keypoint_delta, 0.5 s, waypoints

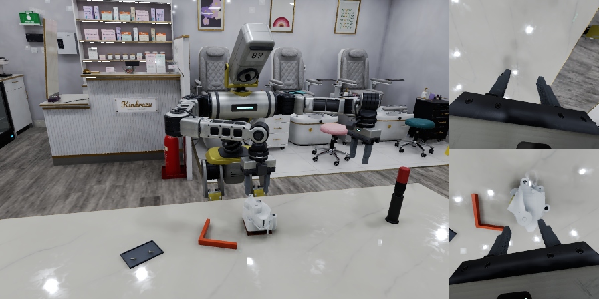R 119 474 897, 1 100 0, 97 -1 23, 56. L 507 389 1005, -1 100 0, -30 0 95, 55. Base. Camera 645, 1 34 94, 100 -1 0

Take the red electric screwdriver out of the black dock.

R500500500 L631495464467500474538499523 B500500500
